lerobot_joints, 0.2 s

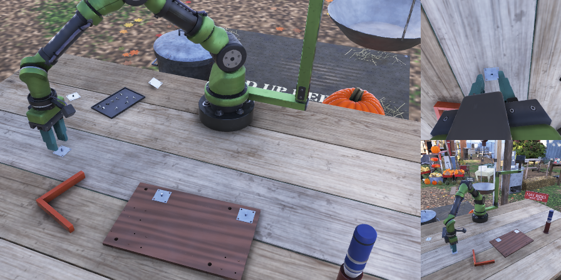R joints 52 44 4 84 -20 62 25, 322 -377 796, 0 0 -100, -100 -2 0, 34. Camera 966 331 1502, -72 -29 -64, -36 93 -1
{"j1.pos": 52.2, "j2.pos": 43.6, "j3.pos": 3.9, "j4.pos": 84.1, "j5.pos": -19.9, "j6.pos": 61.7, "j7.pos": 25.1, "grip.pos": 36}

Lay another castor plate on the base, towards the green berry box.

{"j1.pos": 52.2, "j2.pos": 44.2, "j3.pos": 3.9, "j4.pos": 84.0, "j5.pos": -19.7, "j6.pos": 61.0, "j7.pos": 25.3, "grip.pos": 36}
